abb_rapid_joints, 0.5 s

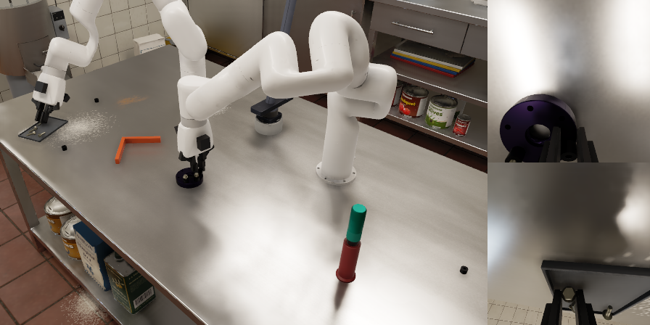R joints -35 28 0 120 76 26 54, 542 -620 34, 56 13 -82, -35 93 -10, 14. L joints 154 -38 -108 132 -53 49 -17, 365 25 46, 0 2 -100, -98 17 0, 16. Camera 1080 886 861, -59 -55 -59, -68 73 0
T_ROB_R: MoveAbsJ [-35.1,28.0,0.0,119.5,75.8,26.2,54.3], vmax, fine, tool0;
T_ROB_R: g_MoveTo 13.6;
T_ROB_L: MoveAbsJ [154.0,-37.9,-108.1,132.3,-52.6,49.0,-17.3], vmax, fine, tool0;
T_ROB_L: g_MoveTo 16.2;

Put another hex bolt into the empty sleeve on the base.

T_ROB_R: g_MoveTo 0.0;
T_ROB_L: MoveAbsJ [153.9,-38.2,-108.2,132.4,-52.7,48.7,-17.4], vmax, fine, tool0;
T_ROB_L: g_MoveTo 31.2;
